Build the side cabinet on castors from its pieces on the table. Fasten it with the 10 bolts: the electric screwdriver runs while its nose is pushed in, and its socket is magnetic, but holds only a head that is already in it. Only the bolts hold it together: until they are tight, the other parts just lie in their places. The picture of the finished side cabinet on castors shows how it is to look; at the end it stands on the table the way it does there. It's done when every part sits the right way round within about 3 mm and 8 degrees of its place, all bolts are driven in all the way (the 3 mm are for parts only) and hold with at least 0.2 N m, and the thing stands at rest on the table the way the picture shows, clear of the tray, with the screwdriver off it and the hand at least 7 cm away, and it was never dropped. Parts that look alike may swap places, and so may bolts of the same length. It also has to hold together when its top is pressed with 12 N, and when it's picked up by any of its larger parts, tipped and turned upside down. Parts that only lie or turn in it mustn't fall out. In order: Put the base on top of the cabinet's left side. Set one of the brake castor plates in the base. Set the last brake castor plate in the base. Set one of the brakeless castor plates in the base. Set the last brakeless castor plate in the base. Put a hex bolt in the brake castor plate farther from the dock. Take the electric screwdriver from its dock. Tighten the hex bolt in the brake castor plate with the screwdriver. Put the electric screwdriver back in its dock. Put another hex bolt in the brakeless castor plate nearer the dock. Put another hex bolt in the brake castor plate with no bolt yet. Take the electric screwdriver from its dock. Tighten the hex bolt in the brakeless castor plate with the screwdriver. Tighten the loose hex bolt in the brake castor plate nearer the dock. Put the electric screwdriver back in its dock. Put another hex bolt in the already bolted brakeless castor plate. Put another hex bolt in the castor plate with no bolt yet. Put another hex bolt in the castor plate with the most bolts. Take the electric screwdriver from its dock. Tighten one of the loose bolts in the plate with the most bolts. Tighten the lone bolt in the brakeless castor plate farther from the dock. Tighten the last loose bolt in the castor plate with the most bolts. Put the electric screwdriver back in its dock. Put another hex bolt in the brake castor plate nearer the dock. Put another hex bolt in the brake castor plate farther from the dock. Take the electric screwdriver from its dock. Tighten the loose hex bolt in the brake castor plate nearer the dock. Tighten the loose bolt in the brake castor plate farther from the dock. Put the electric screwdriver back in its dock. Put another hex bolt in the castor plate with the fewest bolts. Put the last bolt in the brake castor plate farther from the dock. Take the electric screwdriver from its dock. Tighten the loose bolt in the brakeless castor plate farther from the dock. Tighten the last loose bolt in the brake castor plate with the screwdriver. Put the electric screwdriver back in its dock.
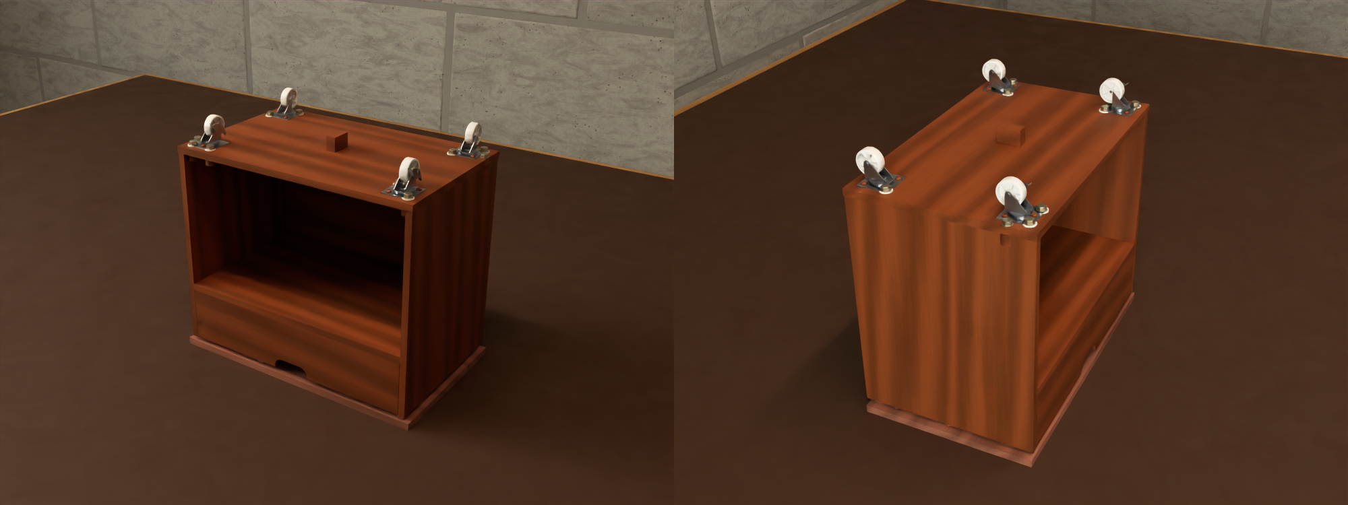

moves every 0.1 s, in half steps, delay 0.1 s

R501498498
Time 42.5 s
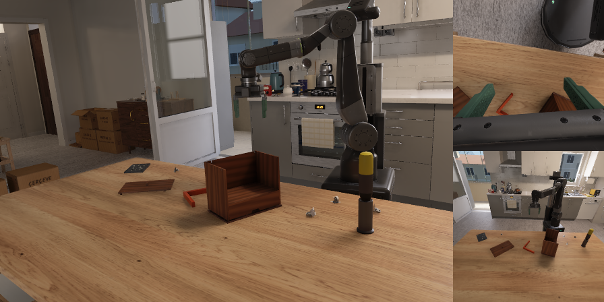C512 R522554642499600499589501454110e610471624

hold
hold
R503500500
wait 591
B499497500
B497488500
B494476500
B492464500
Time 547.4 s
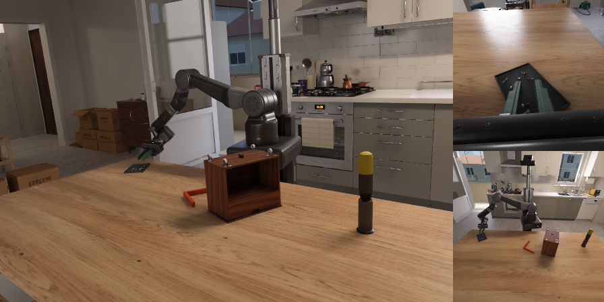C512 R382610726446535424418497557020e453514732

R512502469500532497500
R511506473502528494500
R510510477503524492500
R509510479503518492500
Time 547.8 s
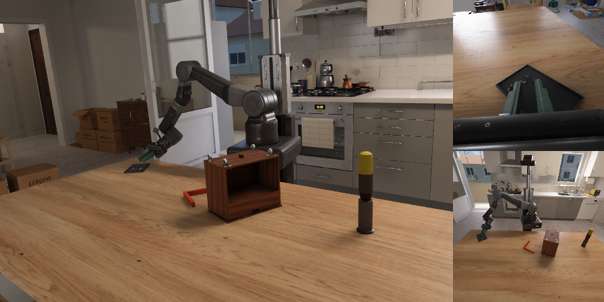C512 R385611720431538438433499574020e455504729

R503510482502512494500
R503512487501506498500
R502512491
R502506494500500500500
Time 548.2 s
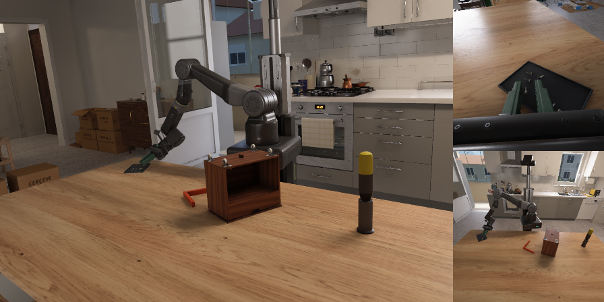C512 R386613717427540444439499579020e455502727

hold
R500498497
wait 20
R501500498500500500490
R499502494500494500500
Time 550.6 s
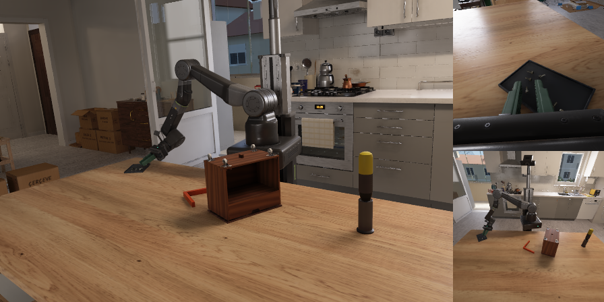C512 R386614716427540444439500579020e455502727

R499506489501486498500
R497508488501486498500
R497508490500492500500
R499508494
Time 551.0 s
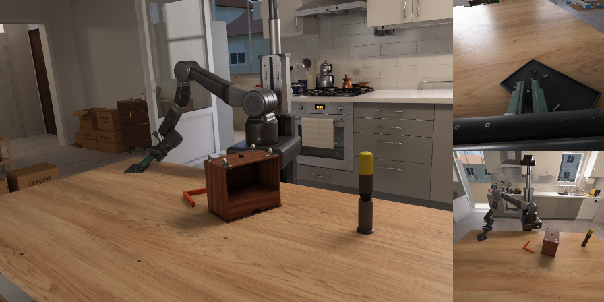C512 R385615715432541439433500575010e453505727

R502508497
R501504498
R500502500
R501502498
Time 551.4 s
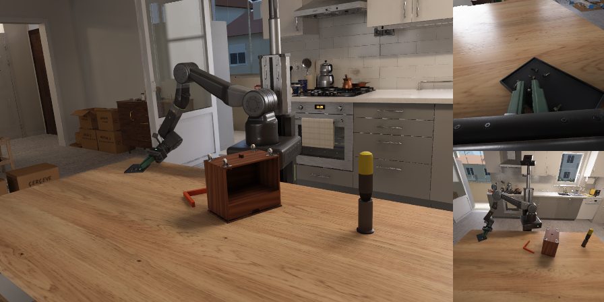C512 R385617715433541438432500574010e453506727

R501502498
R500502497
R500502497
hold
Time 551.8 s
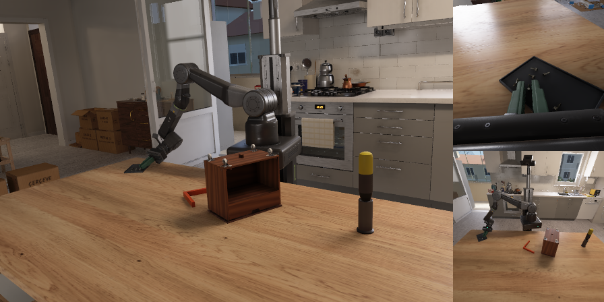C512 R385618715433541438433500574010e452507727

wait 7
R501500498500500500503
R501500498500500500503
R501500498502500501503
R501500498503500500495
